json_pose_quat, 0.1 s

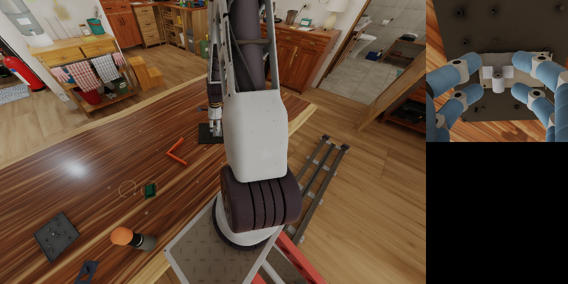R 669 -284 824, 1 0 -100, 73 -69 0, 30, tips 18 -23 146, 18 23 147, -18 23 147, -18 -23 147. Base. Head -45 50. Camera 261 136 1389, 45 -45 -77, -71 -71 0
{"arm": {"position": [0.669, -0.284, 0.824], "rotation": [0.001, 0.918, 0.397, 0.004], "gripper": 0.030, "thumb": [0.018, -0.023, 0.146], "index": [0.018, 0.023, 0.147], "middle": [-0.018, 0.023, 0.147], "ring": [-0.018, -0.023, 0.147]}, "base": [0.000, 0.000, 0.000], "head": [-0.785, 0.873]}

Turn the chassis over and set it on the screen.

{"arm": {"position": [0.669, -0.284, 0.815], "ring": [-0.018, -0.023, 0.146]}, "head": [-0.784, 0.873]}
